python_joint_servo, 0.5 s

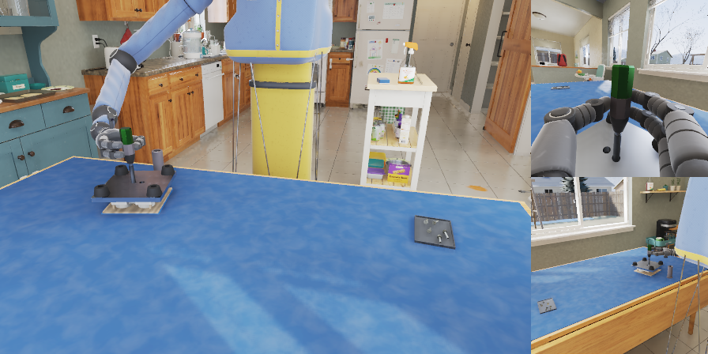R joints 14 53 -42 91 -3 35 136, 779 -265 174, 58 81 3, 81 -58 0, 26, tips 0 -23 175, 15 25 177, -15 25 177. Torso joints 866. Base. Camera 1712 441 522, -89 -26 -38, -28 96 0
arm.servo_j([0.241, 0.923, -0.741, 1.589, -0.051, 0.603, 2.367])
arm.gripper.move(0.026)
arm.move_thumb(0.000, -0.023, 0.175)
arm.move_index(0.015, 0.025, 0.177)
arm.move_middle(-0.015, 0.025, 0.177)
torso.move(0.866)
base.move(0.000, 0.000, 0.000)

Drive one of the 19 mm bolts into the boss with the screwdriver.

arm.servo_j([0.242, 0.963, -0.727, 1.658, -0.044, 0.558, 2.402])
arm.gripper.move(0.011)
arm.move_thumb(0.000, 0.002, 0.164)
arm.move_index(0.015, 0.002, 0.168)
arm.move_middle(-0.015, 0.003, 0.168)
